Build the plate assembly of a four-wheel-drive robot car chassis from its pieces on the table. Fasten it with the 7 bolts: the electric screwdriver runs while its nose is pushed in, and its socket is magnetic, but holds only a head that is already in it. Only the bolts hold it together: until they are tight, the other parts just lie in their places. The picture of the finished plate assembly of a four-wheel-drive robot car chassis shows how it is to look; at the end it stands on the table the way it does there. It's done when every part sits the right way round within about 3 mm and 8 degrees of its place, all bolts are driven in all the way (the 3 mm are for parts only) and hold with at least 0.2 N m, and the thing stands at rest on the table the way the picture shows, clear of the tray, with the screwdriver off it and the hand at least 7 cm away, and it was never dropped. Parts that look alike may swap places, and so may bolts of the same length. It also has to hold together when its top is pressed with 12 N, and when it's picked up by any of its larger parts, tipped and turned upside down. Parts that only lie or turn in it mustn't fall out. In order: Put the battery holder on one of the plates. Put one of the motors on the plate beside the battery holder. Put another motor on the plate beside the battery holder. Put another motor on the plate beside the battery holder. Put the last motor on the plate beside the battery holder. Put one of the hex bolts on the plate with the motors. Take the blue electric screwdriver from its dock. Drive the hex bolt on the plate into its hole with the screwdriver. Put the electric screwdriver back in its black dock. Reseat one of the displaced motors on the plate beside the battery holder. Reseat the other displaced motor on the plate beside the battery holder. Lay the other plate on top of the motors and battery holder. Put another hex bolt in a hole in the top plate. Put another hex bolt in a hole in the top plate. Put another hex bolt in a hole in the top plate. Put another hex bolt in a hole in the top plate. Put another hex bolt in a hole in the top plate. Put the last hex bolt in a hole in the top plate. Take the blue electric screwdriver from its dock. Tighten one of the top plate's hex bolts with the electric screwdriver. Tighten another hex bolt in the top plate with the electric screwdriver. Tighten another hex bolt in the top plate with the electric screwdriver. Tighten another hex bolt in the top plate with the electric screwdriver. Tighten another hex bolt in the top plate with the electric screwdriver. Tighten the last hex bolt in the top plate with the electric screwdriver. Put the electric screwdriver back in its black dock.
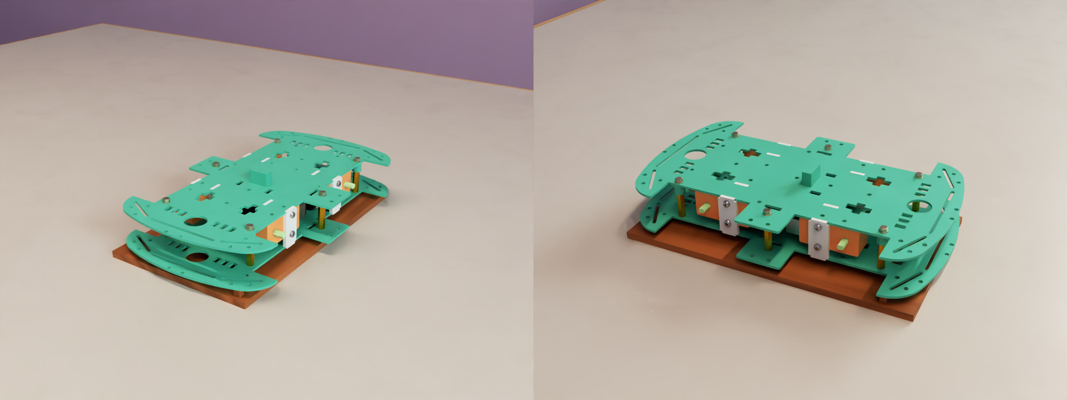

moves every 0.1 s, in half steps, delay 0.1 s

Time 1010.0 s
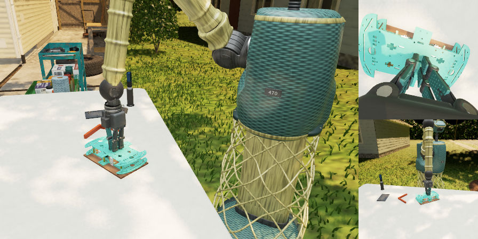C524 R440634485501600500577500436012e466460499

R501500499500502500497
R499500504
R500498503500498500500
R504498498500494500500
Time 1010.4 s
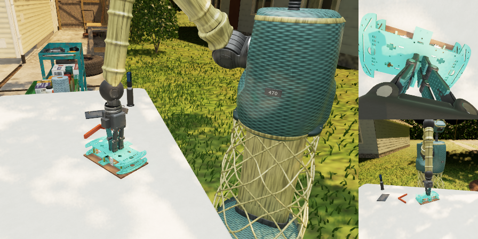C524 R439634485501600500577499436008e466460499

R501498499
R499498501
R500498500500502500500
R504500498500506500500
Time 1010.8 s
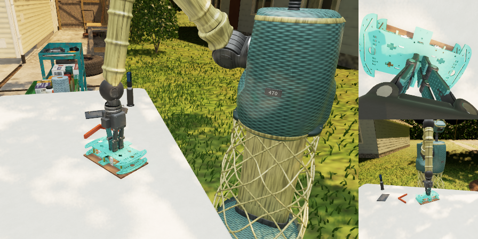C524 R439634485501600500578499437008e466460499

R503500500
R499498501
R499498499500496500500
R503500497500494500500
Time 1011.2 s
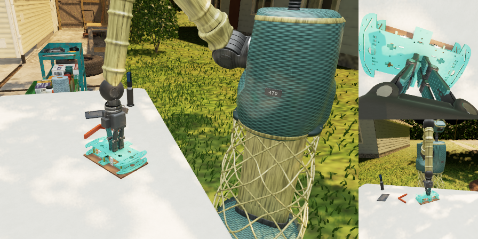C524 R439634485501600500577499436008e466460499

R503500497
R500500500
R500500500500502500500
R503500500500506500500
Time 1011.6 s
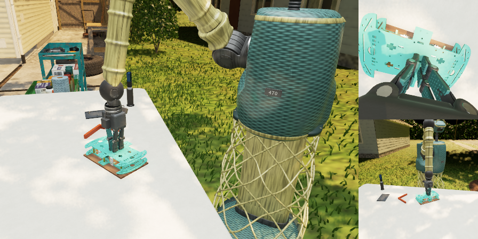C524 R440634484501600500578500437008e466460499

R503498500
R500498503
R499498501500498500500
R500500500500496500506
